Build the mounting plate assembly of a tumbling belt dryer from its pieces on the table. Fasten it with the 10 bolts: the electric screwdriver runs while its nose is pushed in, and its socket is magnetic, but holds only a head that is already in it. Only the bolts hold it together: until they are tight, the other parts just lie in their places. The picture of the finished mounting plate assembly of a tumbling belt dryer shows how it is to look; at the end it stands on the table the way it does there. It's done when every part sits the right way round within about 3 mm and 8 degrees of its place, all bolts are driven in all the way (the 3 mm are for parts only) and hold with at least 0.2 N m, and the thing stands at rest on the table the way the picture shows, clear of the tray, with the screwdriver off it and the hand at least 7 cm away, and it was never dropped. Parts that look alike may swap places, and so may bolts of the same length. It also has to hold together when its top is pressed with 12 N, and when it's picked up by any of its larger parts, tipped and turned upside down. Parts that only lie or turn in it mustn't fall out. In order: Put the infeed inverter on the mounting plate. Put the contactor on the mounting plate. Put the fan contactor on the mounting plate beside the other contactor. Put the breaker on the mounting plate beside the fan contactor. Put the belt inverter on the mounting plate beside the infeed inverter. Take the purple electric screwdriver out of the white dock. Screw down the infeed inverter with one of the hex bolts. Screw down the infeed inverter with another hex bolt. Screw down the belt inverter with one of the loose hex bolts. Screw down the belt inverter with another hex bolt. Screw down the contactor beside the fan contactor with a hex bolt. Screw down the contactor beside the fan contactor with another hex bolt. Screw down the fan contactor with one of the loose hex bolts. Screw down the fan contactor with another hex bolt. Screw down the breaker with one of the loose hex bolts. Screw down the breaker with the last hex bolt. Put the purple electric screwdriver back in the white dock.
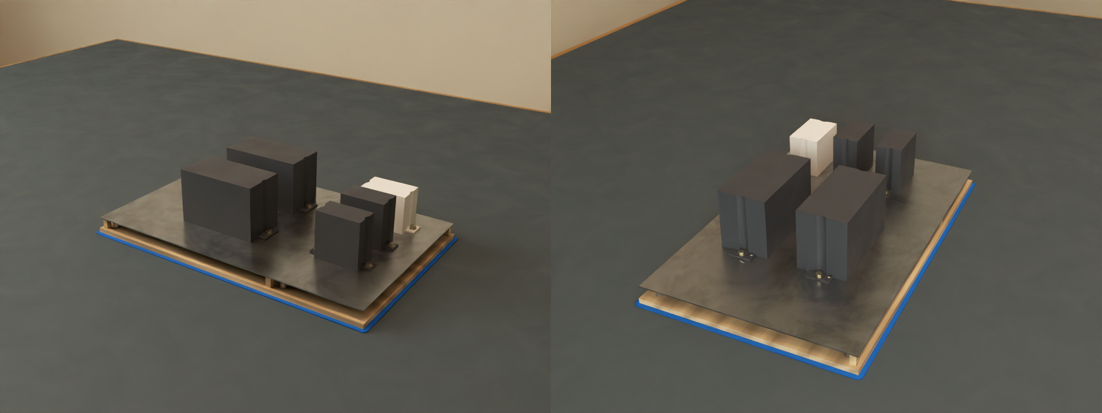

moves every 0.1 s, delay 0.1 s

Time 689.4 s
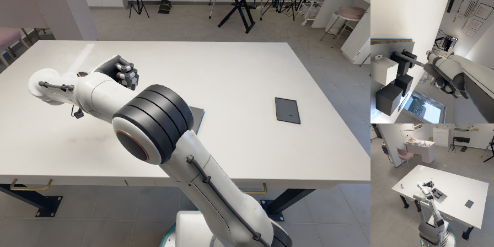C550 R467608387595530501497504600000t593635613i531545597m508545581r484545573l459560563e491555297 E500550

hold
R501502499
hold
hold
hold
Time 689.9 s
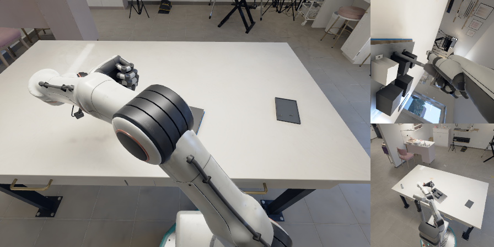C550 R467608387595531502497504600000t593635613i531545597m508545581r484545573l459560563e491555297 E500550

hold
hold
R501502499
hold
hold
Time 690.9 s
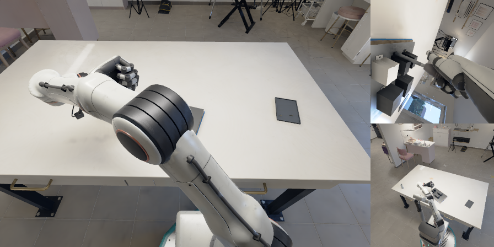C550 R467609387595531502497504600000t593635613i531545597m508545581r484545573l459560563e491555297 E500550

hold
hold
hold
R500502499
hold
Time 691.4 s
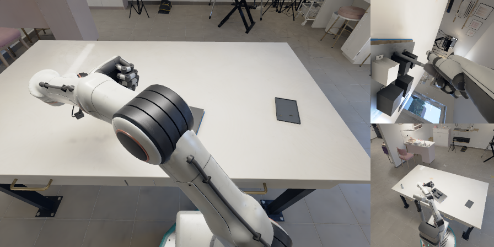C550 R467609387595531502497504600000t593635613i531545597m508545581r484545573l459560563e491555297 E500550

hold
hold
R501502499
hold
hold
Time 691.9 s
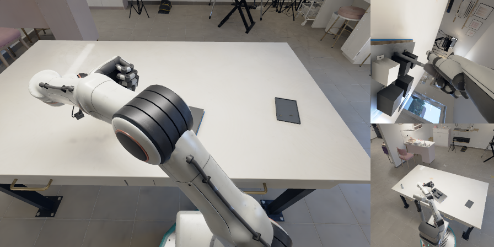C550 R467609387595530502497504600000t593635613i531545597m508545581r484545573l459560563e491555297 E500550

hold
hold
hold
R501502499
hold
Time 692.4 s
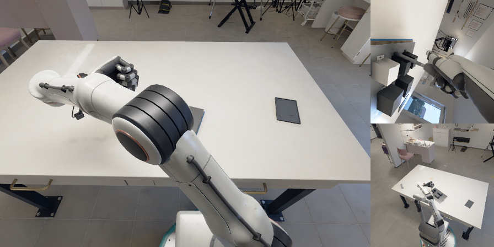C550 R467609387595531502497504600000t593635613i531545597m508545581r484545573l459560563e491555297 E500550

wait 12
R500500500
R499498500
R499496499
R499494499
R499492499
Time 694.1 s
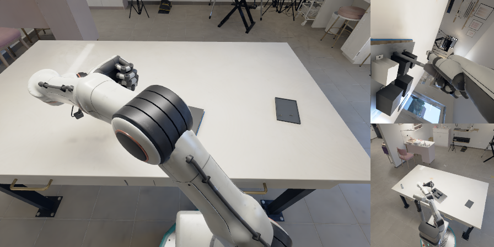C550 R466608387595530501497505600000t593635613i531545597m508545581r484545573l459560563e491555297 E500550

R500489499
R501491499
hold
hold
hold
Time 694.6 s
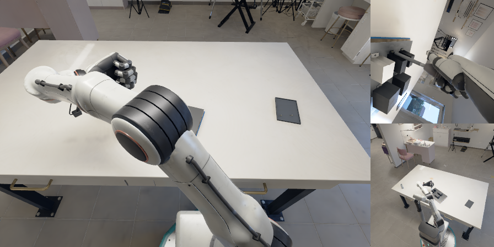C550 R466605387596529501497504600000t593635613i531545597m508545581r484545573l459560563e491555297 E500550

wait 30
R500497499
R500495499
R499491499
R498485500
R498478500
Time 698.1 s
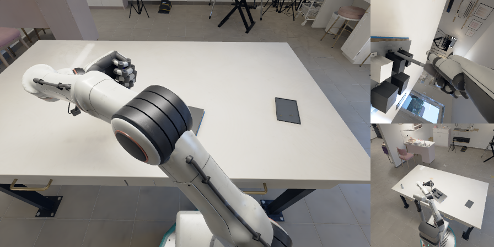C550 R465603387596529501497504600000t593635613i531545597m508545581r484545573l459560563e491555296 E500550

R499471500
R507468500
R526472500500502501500
R544481499
R553489498501502501500
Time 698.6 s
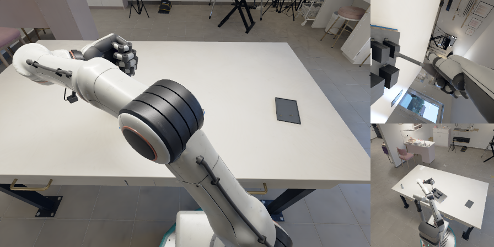C550 R475589387596529500499505600000t593635613i531545597m508545581r484545573l459560563e498548294 E500550

R556495497501502501500
R556498497500503501500
R556498497500503501500
R555499497
R556500497501502501500
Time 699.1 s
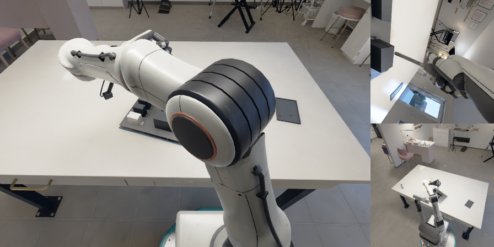C550 R501587386596529496503504600000t593635613i531545597m508545581r484545573l459560563e513539288 E500550

R557501497501503501500
R555501497500502501500
R557502497500502502500
R558502497501502502500
R557501498501502501500
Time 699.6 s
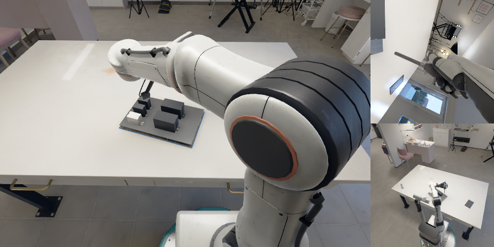C550 R532589385595530492508504600000t593635613i531545597m508545581r484545573l459560563e528533279 E500550

R555501497500502501500
R556502497
R557503497501501501500
R556504497501502501500
R556504497501502502500
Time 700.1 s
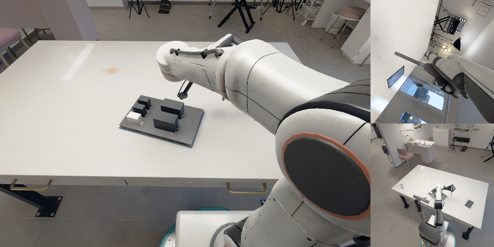C550 R562590383595530487512503599000t593635613i531545597m508545581r484545573l459560563e538531270 E500550

R555504498501501502500
R556505497501501501500
R554506497501501501500
R555506498501501501500
R555506497501501501500
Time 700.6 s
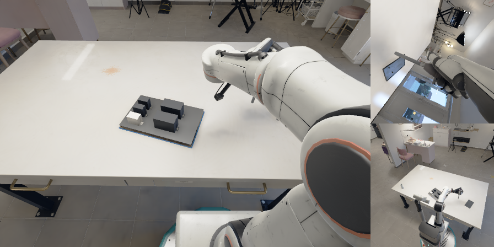C550 R595594382593531483517503598000t593635613i531545597m508545581r484545573l459560563e541530265 E500550

R556507496501501501500
R556507497501501501500
R555507498501501501500
R554507498
R549508499501500500500
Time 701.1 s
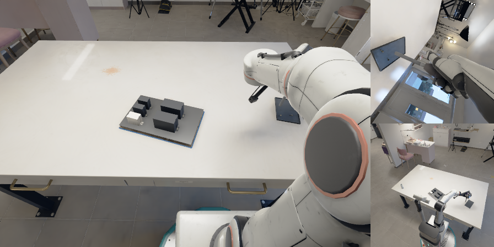C550 R625598380592532479521504598000t593635613i531546597m508545581r484545573l459560563e543530268 E500550

R539512499501501500500
R528516499
R514516499
R504515500
R499511500501499501500
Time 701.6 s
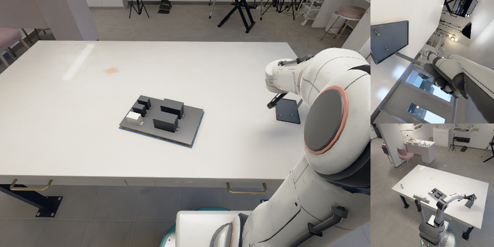C550 R638606380592531477523503597000t593635613i531546597m508545581r484545573l459560563e545531274 E500550

R499507500
hold
hold
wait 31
R500499499
R500501499
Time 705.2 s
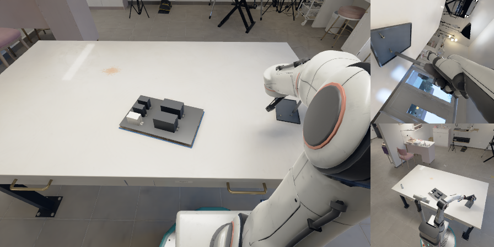C550 R638608380592532478522503598000t593635613i531546597m508545581r484545573l459560563e546531276 E500550

R500502498
R500504498
R500504498
R500503499
R500501499
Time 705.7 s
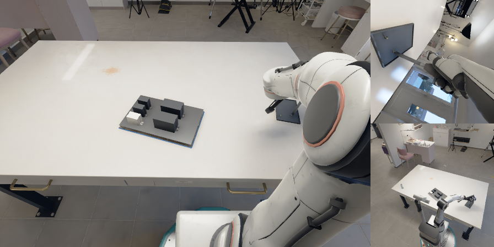C550 R638611380592532478522503597000t593635613i531546597m508545581r484545573l459560563e546531276 E500550

hold
R500500499
hold
R500500500
R500500499
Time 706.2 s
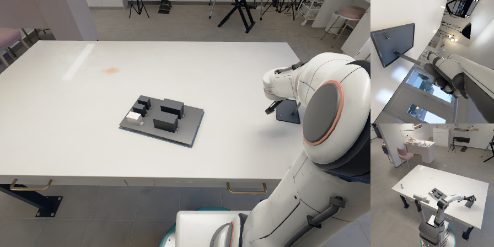C550 R638611380592532478522503598000t593635613i531546597m508545581r484545573l459560563e546532277 E500550

R500501499
hold
R500499499
Rr500502497
hold
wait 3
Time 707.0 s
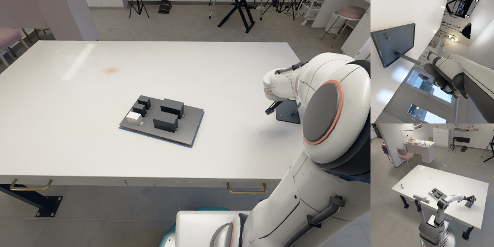C550 R638612380592532478522503598000t593635613i531546597m508545581r484545573l459560563e546532277 E500550

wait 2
R499499500
hold
R499500500
R499500501501502500500
R498500504500504500500
R497499507500506500500
R496500509500507500500
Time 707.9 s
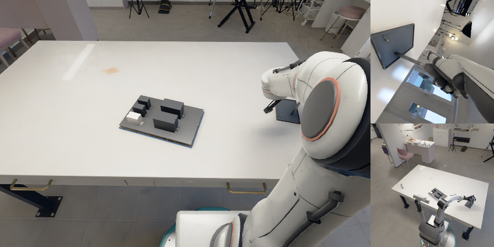C550 R637612381591532475526503597000t593635613i531545597m508545581r484545573l459560563e547532281 E500550

R496499510500508500500
R495499509500508500500
R495499509500508500500
R495499510500508500500
R495499510501508500500
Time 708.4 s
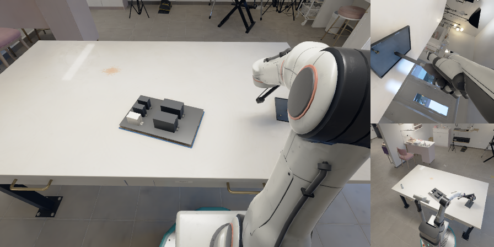C550 R635612385587532463538503592000t593635613i531545597m508545581r484545573l459560563e548535290 E500550

R495499510501508500500
R496499509500508500500
R495499510500508500500
R494499510500509500500
R495499509500509500500
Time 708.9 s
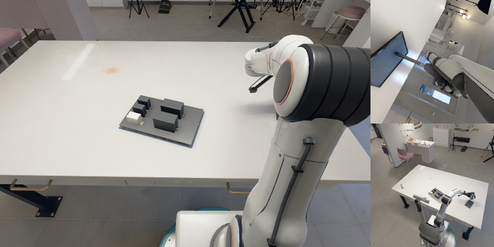C550 R632612390581532450552503586000t593635613i531545597m508545581r484545573l459560563e548540301 E500550

R495499510500508500500
R494499510500508500500
R494499510500508500500
R495499510500508499500
R495499509500507499500
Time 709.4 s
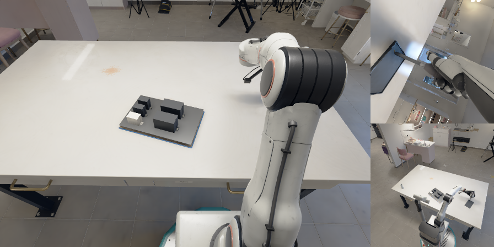C550 R629612395571532438565503576000t593635613i531545597m508545581r484545573l459560563e549547313 E500550

R495499507500506500500
R496499505500506500500
R497499504500505500500
hold
R499499501501501500500r500502497
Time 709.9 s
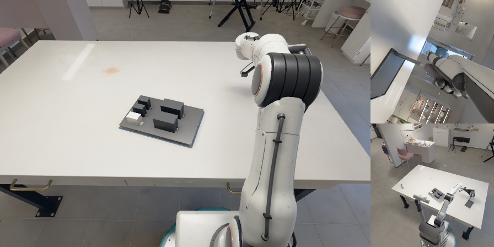C551 R626612398564532430573503568000t593635613i531545597m508545581r484545572l459560563e549554322 E500550

R499499501
hold
R499499499
R499499498
hold
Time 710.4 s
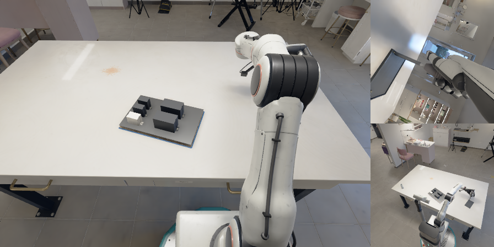C550 R626612398563531429574504568000t593635613i531545597m508545581r484545572l459560563e549554322 E500550

hold
hold
hold
hold
hold
hold
